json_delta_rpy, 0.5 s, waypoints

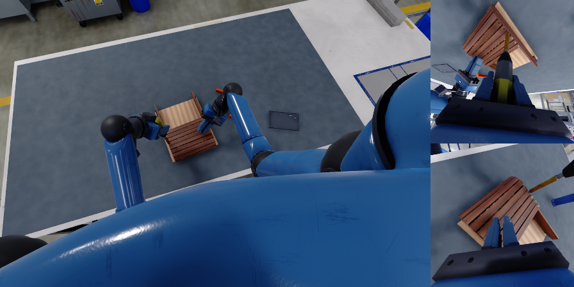R 467 -65 86, -18 65 -74, 40 74 54, 11. L 460 84 220, 37 -38 -85, 71 70 0, 38. Base. Camera 85 -16 880, 35 -10 -93, -28 -96 0

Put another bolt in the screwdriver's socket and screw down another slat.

{"right": {"position": {"x": -0.2, "y": -0.1, "z": 0.1}}, "left": {"position": {"x": -0.7, "y": 1.6, "z": 0.0}, "grip": 0.30}, "base": {"forward": 0.0, "left": 0.1, "turn_left": 0.0}}
